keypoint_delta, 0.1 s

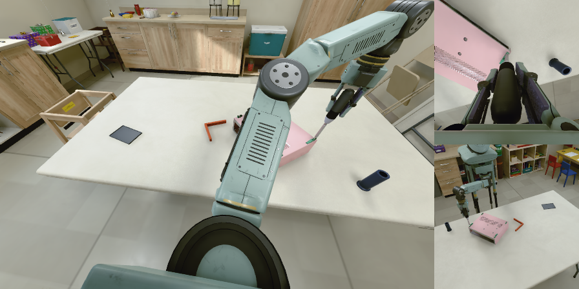R 435 309 446, -3 100 -4, 88 1 -47, 32. Base. Camera 574, 0 75 66, 100 0 0

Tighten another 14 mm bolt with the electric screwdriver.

R499501499529501486473501516 B500500500
